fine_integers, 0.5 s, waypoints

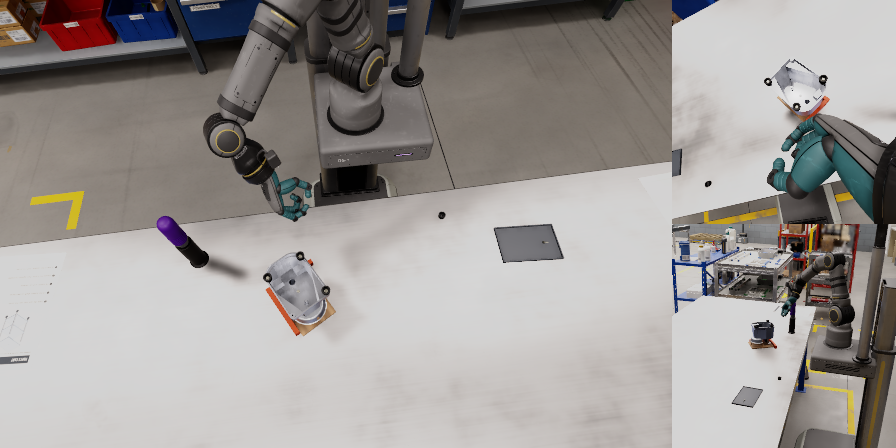R 361 -126 219, -14 85 -51, 59 -34 -73, 5, tips 15 26 90, 15 52 91, 5 36 62. Base. Camera 757 -80 870, -46 0 -89, 9 100 -4
36059,-12593,21892,-19770,-7450,-2298,545,1481,2637,8992,1514,5237,9144,537,3648,6167,0,0,0

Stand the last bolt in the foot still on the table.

38374,6315,18620,-22376,-11593,3054,605,1513,2576,8976,1530,5251,9143,534,3657,6183,4,-13,0
